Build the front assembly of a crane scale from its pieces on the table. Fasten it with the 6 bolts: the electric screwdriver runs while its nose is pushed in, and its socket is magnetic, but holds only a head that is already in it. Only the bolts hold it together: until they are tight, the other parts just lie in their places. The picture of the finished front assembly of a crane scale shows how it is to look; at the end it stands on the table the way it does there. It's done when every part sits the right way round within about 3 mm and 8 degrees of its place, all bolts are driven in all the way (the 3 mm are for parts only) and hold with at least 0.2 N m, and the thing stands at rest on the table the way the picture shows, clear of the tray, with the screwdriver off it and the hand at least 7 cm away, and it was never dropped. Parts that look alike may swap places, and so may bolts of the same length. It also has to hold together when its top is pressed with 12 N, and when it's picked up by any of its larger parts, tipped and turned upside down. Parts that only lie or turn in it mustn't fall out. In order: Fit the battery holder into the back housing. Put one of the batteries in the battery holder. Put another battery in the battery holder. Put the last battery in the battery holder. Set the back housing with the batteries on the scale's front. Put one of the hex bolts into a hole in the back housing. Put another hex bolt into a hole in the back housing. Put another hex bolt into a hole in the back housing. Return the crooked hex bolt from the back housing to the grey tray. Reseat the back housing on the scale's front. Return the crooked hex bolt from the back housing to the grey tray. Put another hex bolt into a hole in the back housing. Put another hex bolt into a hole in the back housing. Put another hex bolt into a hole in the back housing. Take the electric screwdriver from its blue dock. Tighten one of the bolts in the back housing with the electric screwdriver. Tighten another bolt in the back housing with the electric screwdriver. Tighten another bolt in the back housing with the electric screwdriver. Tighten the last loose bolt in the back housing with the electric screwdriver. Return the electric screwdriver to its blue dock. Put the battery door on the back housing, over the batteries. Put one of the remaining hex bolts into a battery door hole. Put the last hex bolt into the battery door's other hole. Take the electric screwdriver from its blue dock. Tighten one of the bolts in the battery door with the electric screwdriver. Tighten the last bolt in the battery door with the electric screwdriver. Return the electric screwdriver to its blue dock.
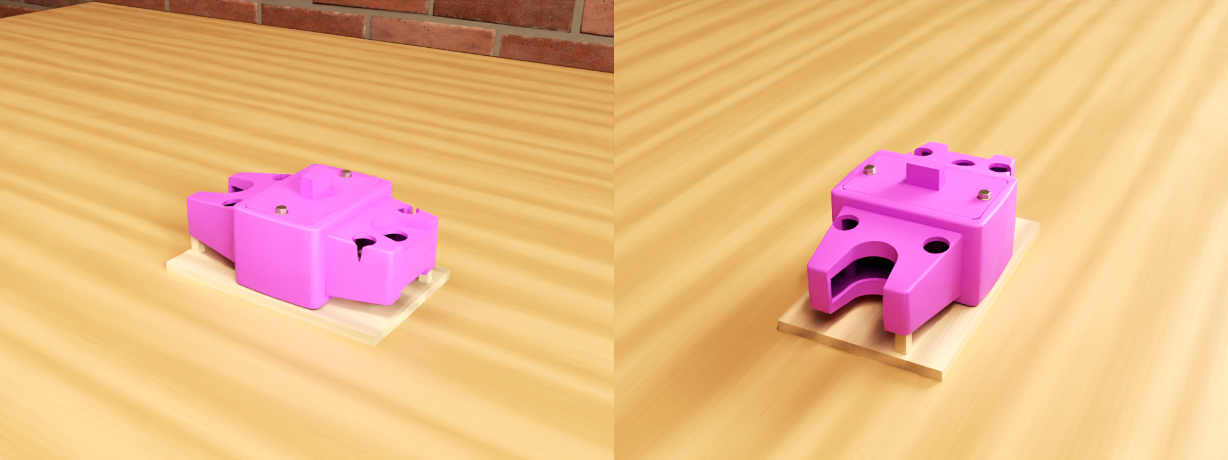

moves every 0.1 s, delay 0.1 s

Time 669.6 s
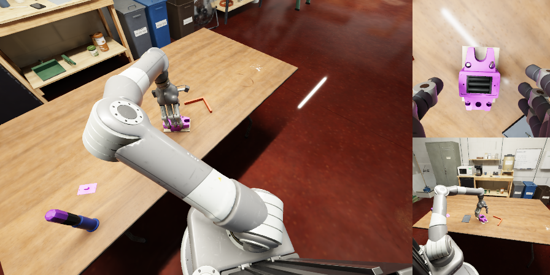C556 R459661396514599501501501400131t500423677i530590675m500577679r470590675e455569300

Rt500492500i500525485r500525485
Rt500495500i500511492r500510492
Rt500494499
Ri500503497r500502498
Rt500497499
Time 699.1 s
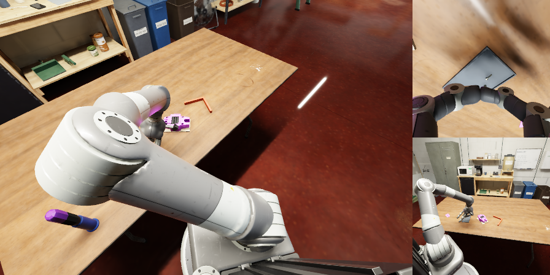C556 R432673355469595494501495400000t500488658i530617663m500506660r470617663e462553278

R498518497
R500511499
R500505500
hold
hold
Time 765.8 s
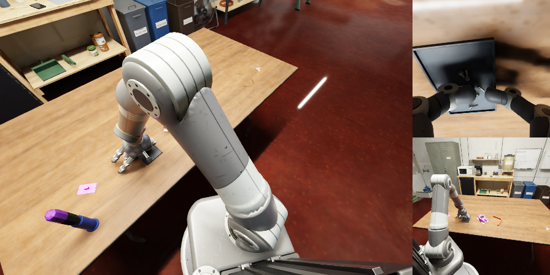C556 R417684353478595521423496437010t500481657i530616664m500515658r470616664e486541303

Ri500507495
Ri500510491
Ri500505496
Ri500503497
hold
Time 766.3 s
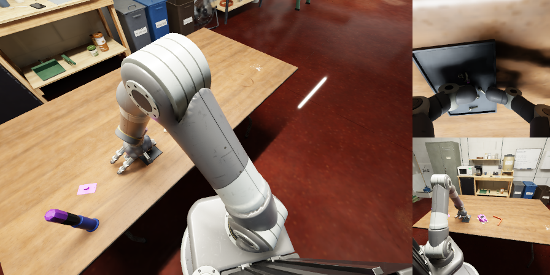C556 R417685353477595522423496437012t500481658i530625657m500517660r470624657e485541302

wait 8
R500499500
hold
R499499500
hold
hold
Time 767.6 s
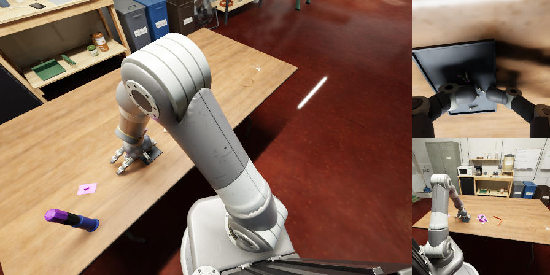C556 R417684353477595522423496437012t500481658i530625656m500517660r470624657e485541302

hold
hold
hold
hold
hold
hold
hold
hold
hold
hold
hold
hold
R501500499
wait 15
R500501501
R499501501
hold
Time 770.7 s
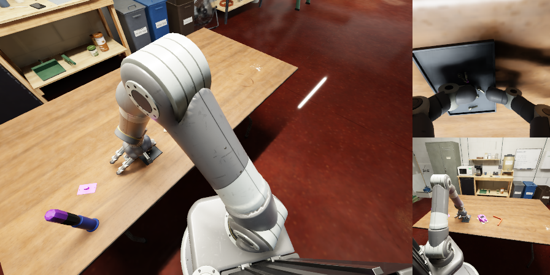C556 R417685353477595522423496437012t500481658i530625656m500517660r470624657e485541302

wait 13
R500501500
R500502500
hold
hold
hold
hold
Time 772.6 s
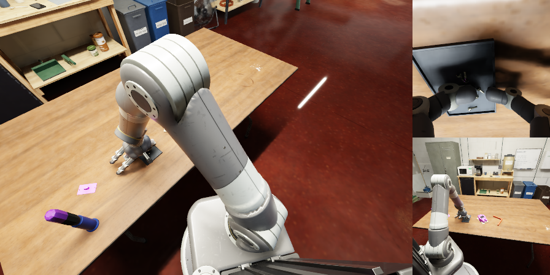C556 R416685353477595522423496437012t500481658i530625656m500516660r470624657e485541303

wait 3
Rm500501501
Rt500502500m500499501
Rt500505500m500496501
hold
Rt500505500m500495500
Rt500504500m500495500
Rt500504500m500495500
Rt500504500m500496500
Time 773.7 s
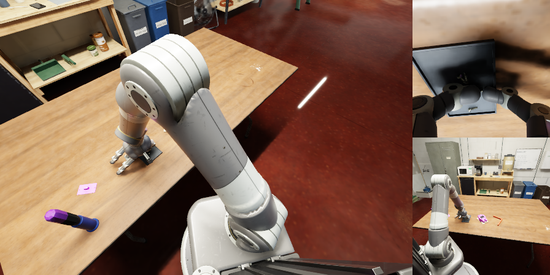C556 R417685353477595522423496437000t500488658i530625656m500510660r470624657e485542303

Rt500501498i500498502m500497498r500499501
Ri500494505m500496497r500494505
Ri500493506r500493506
Ri500492506r500492506
Ri500492506m500497498r500492506
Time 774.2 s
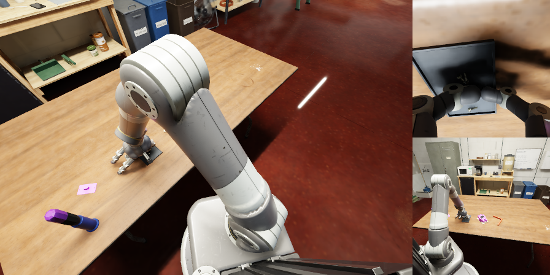C556 R417685353477595522423496437000t500487658i530620661m500510660r470619662e485542302

Ri500492506r500492506
Ri500492506r500493505
Ri500492505r500493504
R501501500i500492505
Ri500492505
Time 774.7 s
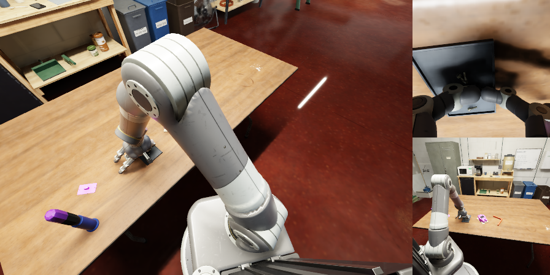C556 R416685353476595521423495437000t500487658i530615664m500509660r470607670e485541303

Ri500494504r500499501
R501500501
R501499501
R500498501i500494504
R500497500t500503499i500494504
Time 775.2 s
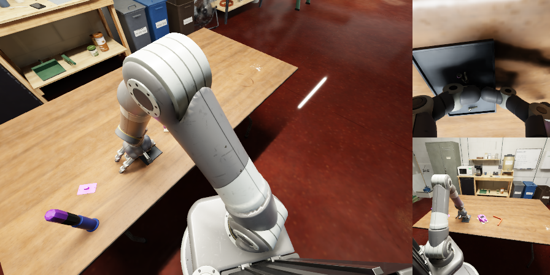C556 R417684353476595521423495437000t500487658i530613665m500509660r470605671e486541303

R500497500
R500497500i500495503
R500497500i500495503
R500497500
R500497499m500497499
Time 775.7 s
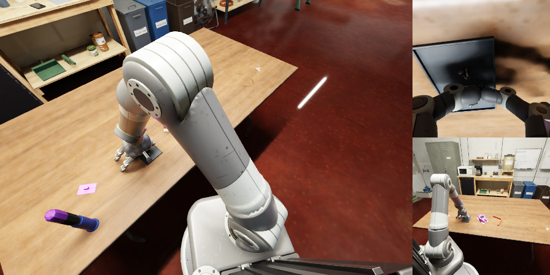C556 R417683353477595522423496437000t500488658i530607669m500509659r470605671e486540302

hold
R500498500
hold
hold
hold
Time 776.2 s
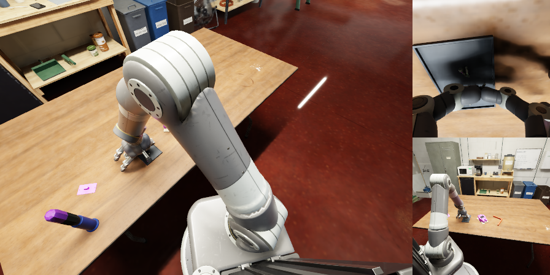C556 R417682353477595522423496437000t500488658i530605671m500509659r470605671e487540302

hold
hold
hold
hold
hold
R500500500
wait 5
R500498500
R501489502i500502499r500502499
R503477504t500501499i500504498m500498499r500504498
R508466508499499499500i500505497r500505497e523488492
R512461513499496498500i500505497r500505497
R518469519498490497500i500505497m500499500r500505497
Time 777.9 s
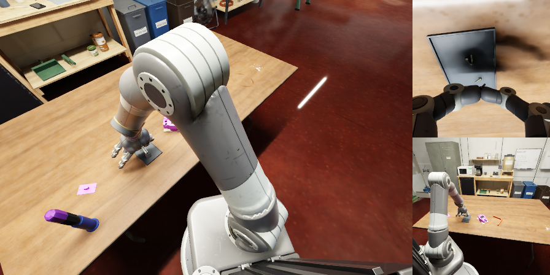C556 R419670355477595521424496435000t500488658i530609668m500509659r470609669e496534299

R525482525497484495500i500505497r500504497
R530493532496479493500r500504497
R534500535496476491500i500502498r500505496
R535503536497475491500i500502499r500502498
R533504535499475491500r500501499
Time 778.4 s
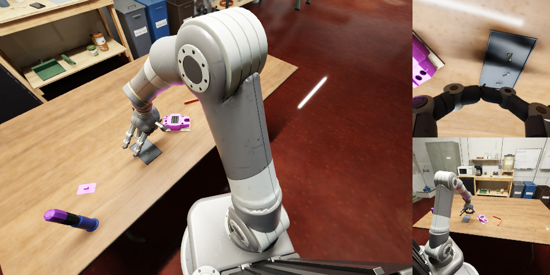C556 R434663370484598509452500412000t500488658i530615665m500509660r470617664e505536312

R532504533500476491500i500501499
R530504530500478491500i500503497
R526503526501482492500
R521502520501485494500
R515502513501490496500
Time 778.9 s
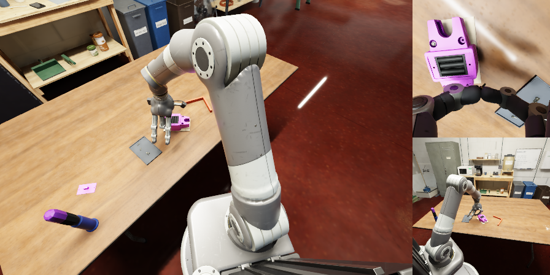C556 R451665386496600504493504400000t500488658i530615665m500509660r470617663e508541322

R509501509501494497500
R505501504501497498500
hold
hold
R500499500
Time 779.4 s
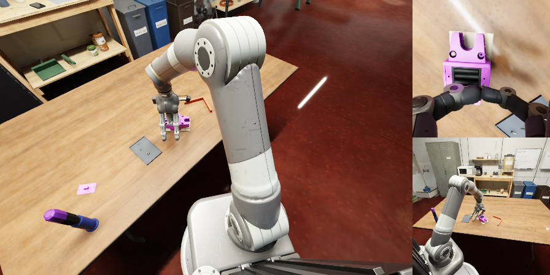C556 R455666390500600505501505400000t500488658i530615665m500509660r470617663e508542323

hold
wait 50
R498501500501500500500
R491502501503500500500
R483503501506499500500
R479505502508499500500
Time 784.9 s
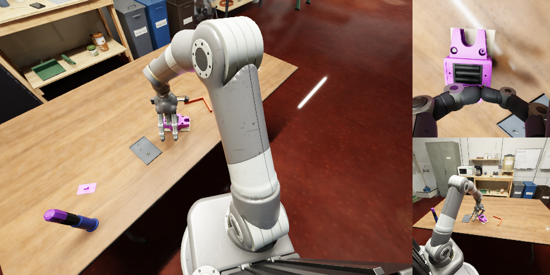C556 R451666390499599510502510401000t500488658i530615665m500509660r470617663e506542322

R480506502508500500500e484501493
R485507502506500501500
R490507501504500501500
R496508501
R499509500
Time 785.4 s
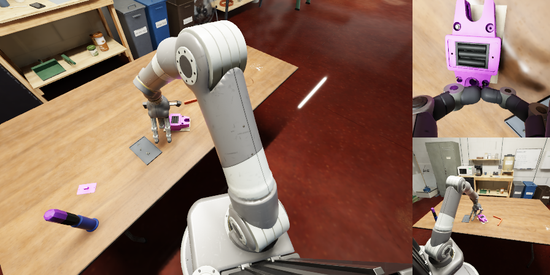C556 R443670391499598519502519402000t500488658i530615665m500509660r470617663e501543320

R500509500
R501507500
R501504500
hold
hold
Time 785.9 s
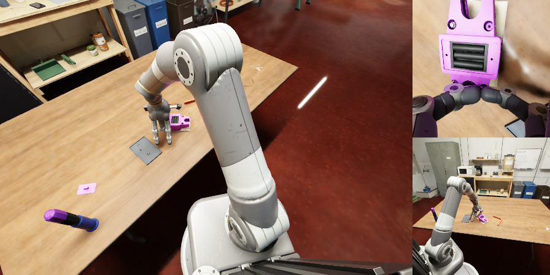C556 R444674391499598520502520402000t500488658i530615665m500509660r470617663e499544322

hold
hold
hold
hold
hold
hold
hold
hold
hold
hold
hold
hold
hold
hold
R499499501
hold
R500500500
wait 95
R500500500501500500500
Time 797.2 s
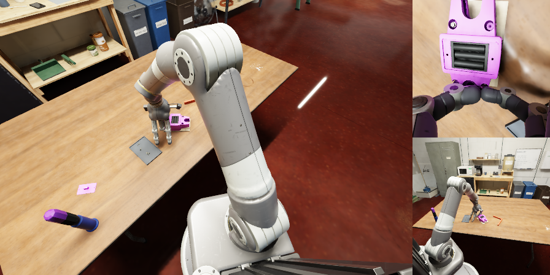C556 R443674391499598520502520402000t500488658i530615665m500509660r470617663e499545322

R501501499505500500500
R501501498508500500500
R500500497506500500500
hold
hold
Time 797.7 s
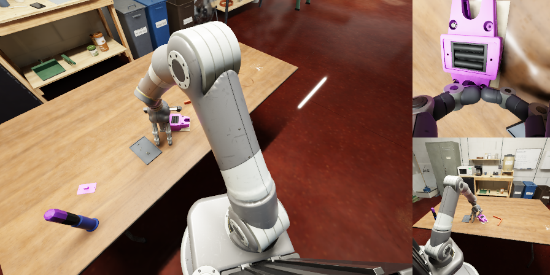C556 R444674391498596528502528404000t500488658i530615665m500509660r470617663e498543318

hold
hold
hold
hold
hold
hold
hold
hold
hold
hold
hold
R499499500
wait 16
R500499501
hold
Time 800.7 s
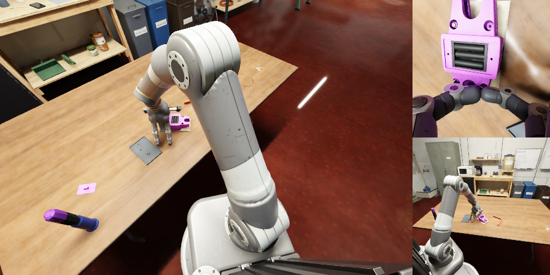C556 R443674391499596528502528404000t500488658i530615665m500509660r470617663e498543318

R500500500
hold
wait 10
R500501500
R500502500
R500502500
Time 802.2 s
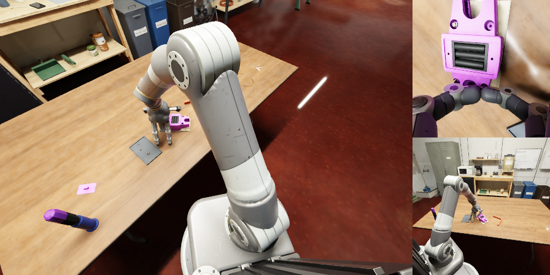C556 R443674391499596528502528404000t500488658i530615665m500509660r470617663e497543318

hold
hold
hold
hold
hold
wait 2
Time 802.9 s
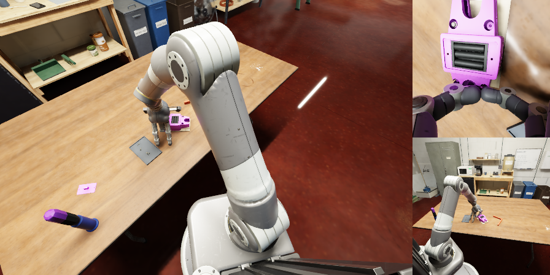C556 R443674391499596528502528404000t500488658i530615665m500509660r470617663e497543318

hold
Ri500504497
Rt500501500i500501499m500499500
Rt500499500i500499500m500501500
Rt500497500i500499501m500503500
Rt500496500i500497503m500504500
Rt500496500i500505497m500505500r500504497
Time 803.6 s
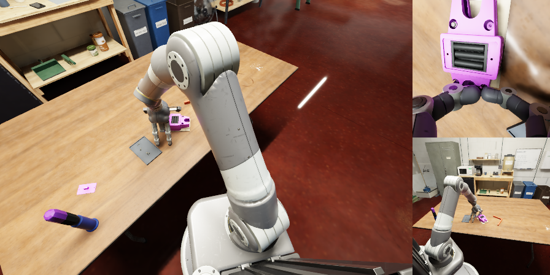C556 R443674391499596528502528404002t500486658i530615665m500511660r470617663e497543318

Rt500497500i500507494r500505496
Ri500508493r500505496
R500499500t500496500m500504500r500504497
R500494500499500499500t500492500i500505496m500508500
R499489501496501498500r500501499
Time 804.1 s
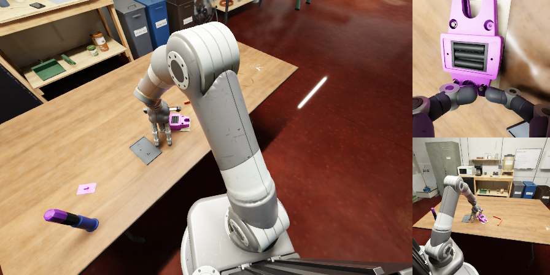C556 R443673391499596527502527404015t500480658i530619662m500518660r470623658e498543318

R497489502491501495500i500505496r500502498
R495492502486501493500i500504496
R494494502486501493500
R496495501488501494500
R498495500491501495500
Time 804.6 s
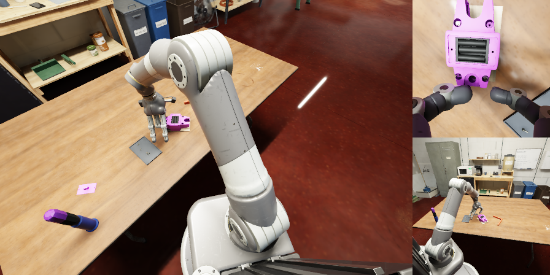C556 R442668391511599506502506400024t500475658i530624657m500523660r470623659e495550326

R498497500494500497500r500503497
R499499500
hold
hold
hold
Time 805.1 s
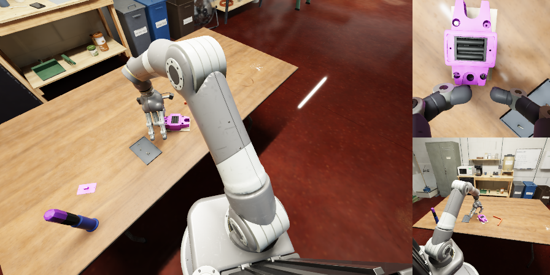C556 R441668391513599501502501400024t500475658i530625657m500523660r470622659e493552328

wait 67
R499500499500503500500
R497500495500510500500
R493500491500517501500
R490499487500524502500
R489499485500528502500e493500491
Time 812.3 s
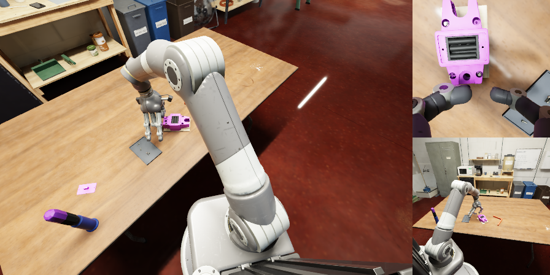C556 R439668388512599499482501402024t500475658i530625657m500523660r470622659e492552327

R488500485500529501500
R488499484501529501500
R488499485501529502500
R489500484501529502500
R489500485501530501500
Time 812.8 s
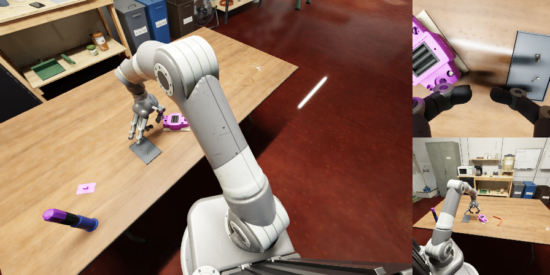C556 R432667380507600495431501427024t500475658i530625657m500523660r470622659e488550321

R489499484501530501500
R489499484502529501500
R488499484502529501500
R488499484502529501500
R488498484502529501500
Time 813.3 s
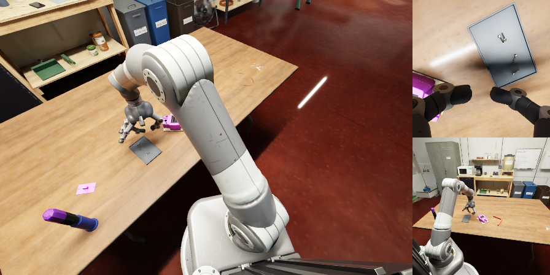C556 R426666372502600495403501477024t500475658i530625657m500523660r470622659e486546313

R488499483502529500500
R488499484502530500500e490496482
R488498484501530500500
R489501484502528500500
R490511484502526500500
